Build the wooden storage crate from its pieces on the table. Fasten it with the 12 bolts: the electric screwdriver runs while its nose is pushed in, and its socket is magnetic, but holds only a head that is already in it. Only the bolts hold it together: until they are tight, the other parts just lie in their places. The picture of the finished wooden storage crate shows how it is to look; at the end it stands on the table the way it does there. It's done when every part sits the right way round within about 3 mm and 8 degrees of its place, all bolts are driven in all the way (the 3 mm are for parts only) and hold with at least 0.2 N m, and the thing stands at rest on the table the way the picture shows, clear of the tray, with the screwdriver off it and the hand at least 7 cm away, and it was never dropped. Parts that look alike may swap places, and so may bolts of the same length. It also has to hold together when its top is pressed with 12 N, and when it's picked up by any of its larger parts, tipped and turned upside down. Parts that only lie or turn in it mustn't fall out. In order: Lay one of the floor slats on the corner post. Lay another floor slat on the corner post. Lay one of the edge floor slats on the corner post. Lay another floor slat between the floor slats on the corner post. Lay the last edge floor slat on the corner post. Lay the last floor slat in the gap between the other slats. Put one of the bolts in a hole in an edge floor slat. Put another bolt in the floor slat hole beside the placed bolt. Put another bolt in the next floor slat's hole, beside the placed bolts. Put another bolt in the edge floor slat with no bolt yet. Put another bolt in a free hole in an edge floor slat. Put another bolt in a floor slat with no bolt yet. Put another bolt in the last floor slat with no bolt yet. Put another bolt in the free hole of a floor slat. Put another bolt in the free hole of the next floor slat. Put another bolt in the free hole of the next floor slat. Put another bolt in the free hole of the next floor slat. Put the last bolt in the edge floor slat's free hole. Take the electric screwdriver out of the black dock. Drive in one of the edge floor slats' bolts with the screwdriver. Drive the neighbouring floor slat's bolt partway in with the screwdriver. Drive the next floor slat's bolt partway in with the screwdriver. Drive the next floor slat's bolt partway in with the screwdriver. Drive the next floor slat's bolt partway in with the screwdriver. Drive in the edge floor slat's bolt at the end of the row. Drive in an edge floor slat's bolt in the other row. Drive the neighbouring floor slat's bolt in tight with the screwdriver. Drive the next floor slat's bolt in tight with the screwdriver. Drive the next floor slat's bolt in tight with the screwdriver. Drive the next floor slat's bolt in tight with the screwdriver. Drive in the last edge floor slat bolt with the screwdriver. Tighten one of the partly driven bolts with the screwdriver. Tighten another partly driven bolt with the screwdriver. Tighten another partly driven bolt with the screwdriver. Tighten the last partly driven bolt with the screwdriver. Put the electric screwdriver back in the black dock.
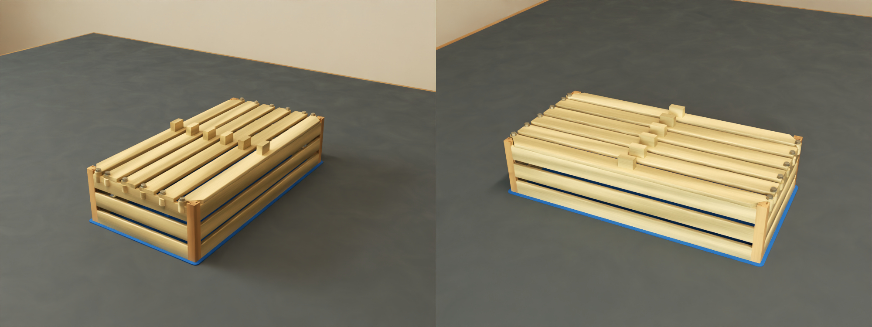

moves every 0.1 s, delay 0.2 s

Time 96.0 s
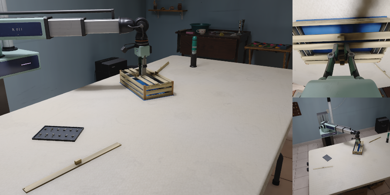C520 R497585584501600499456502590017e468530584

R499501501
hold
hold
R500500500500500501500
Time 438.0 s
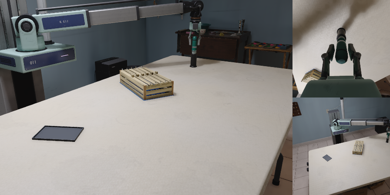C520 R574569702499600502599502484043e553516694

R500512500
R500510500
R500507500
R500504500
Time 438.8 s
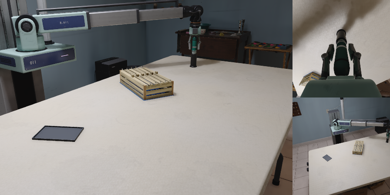C520 R574575702499600502599502484043e553521694

R500500500500500500461
hold
hold
hold
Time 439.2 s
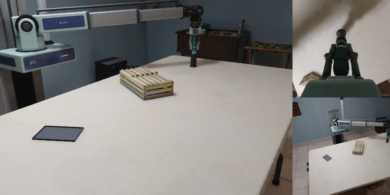C520 R574575702499600502599502484030e553521694

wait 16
R500499500
R500494500
R500487500
R501476500
R501465500
R501455500
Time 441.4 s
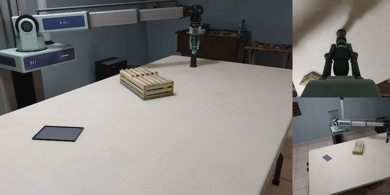C520 R574573702499600502599502484030e553518694

R498446499
R495440496
R490441490
R478450479
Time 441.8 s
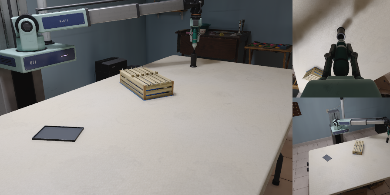C520 R574558702499600502599502484030e553503694

R465462469
R455476462
R450484460
R450491458
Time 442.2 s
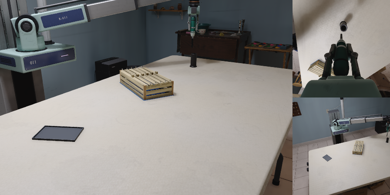C520 R566541695499600502599502484030e543490685

R450495456
R450498454
R449500454
R449501455
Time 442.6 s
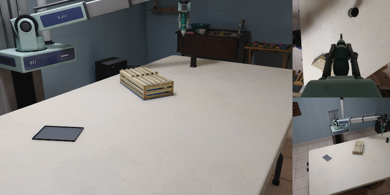C520 R549538680499600502599501484030e526489672

R449501456
R449501456
R449501455
R449502456
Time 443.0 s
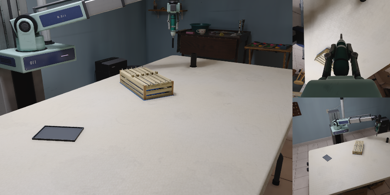C520 R531539665499600502599501484030e508490658

R450503456
R451504457
R452504458
R456505462
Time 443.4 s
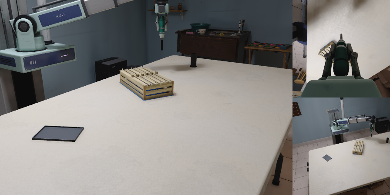C520 R514540650499600502599501484030e491491644

R461506466
R467508470
R471510474
R476511479
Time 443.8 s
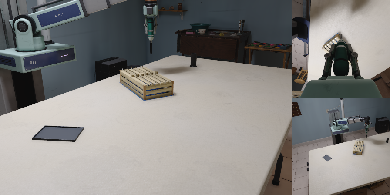C520 R499542637499600502599501484030e477494634

R481512484
R488512490
R494510494
R498506498
